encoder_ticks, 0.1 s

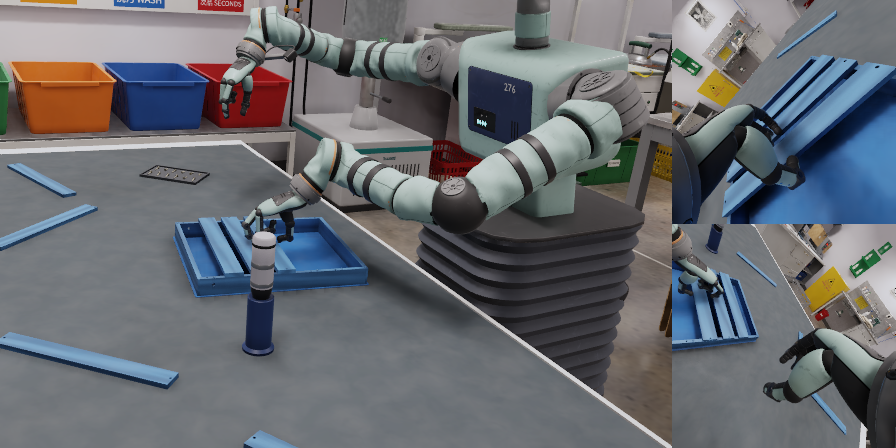R joints 29 82 -3 106 110 -82 25, 502 -382 227, 0 0 -100, 91 42 0, 22, tips 13 15 104, 12 63 106, 5 37 62. L joints 68 10 -65 81 45 -91 101, 531 -109 37, 7 -7 -100, -99 14 -8, 24, tips 14 -15 91, 13 -66 92, 5 -38 54. Torso joints 205. Base. Camera 1059 1087 567, -46 -82 -35, -88 46 9
2381,2979,2011,3256,3299,1116,2327,22,13,15,104,12,63,106,5,37,62,2824,2163,1314,2970,2557,1007,3203,24,14,-15,91,13,-66,92,5,-38,54,205,0,0,2048

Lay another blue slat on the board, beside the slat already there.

2379,2979,2013,3258,3300,1117,2327,22,13,15,104,12,64,106,5,37,62,2831,2165,1327,2983,2574,984,3203,23,14,-16,91,13,-64,92,5,-37,58,205,0,0,2048
